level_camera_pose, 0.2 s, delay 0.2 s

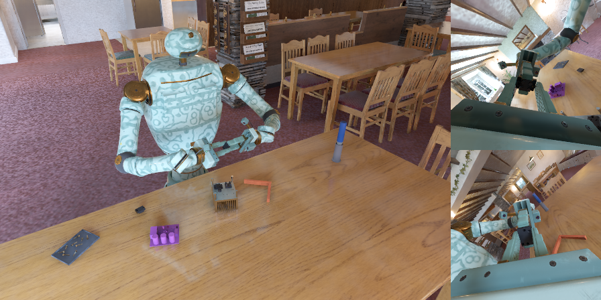R -11 639 1075, 79 9 61, 48 52 -71, 25. L 1 641 1086, -79 -7 -60, -36 85 38, 39. Base. Camera 930, -1 52 85, 100 2 0
R497660519579509561548552429025 L500660521421493440464585538039 B500500500

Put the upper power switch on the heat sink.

R497660519578509561549552430043 L500660521420493440464585538031
